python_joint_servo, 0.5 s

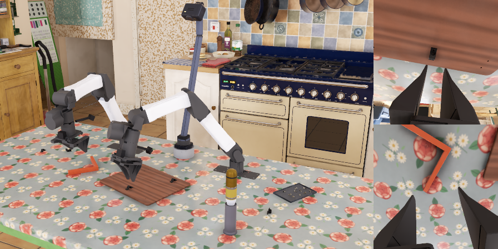R joints 1 30 68 87 90 0, 398 -294 880, -9 -1 -100, -2 100 -1, 75. L joints 40 39 67 57 99 25, 427 0 818, 33 -8 -94, 23 97 0, 29. Camera 1764 1012 1600, -83 -47 -32, -49 87 -1
right.servo_j([0.020, 0.525, 1.182, 1.521, 1.577, -0.002])
right.gripper.move(0.075)
left.servo_j([0.702, 0.675, 1.165, 0.992, 1.727, 0.441])
left.gripper.move(0.029)

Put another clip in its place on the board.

left.servo_j([0.514, 0.523, 1.363, 0.996, 1.683, 0.466])
left.gripper.move(0.038)
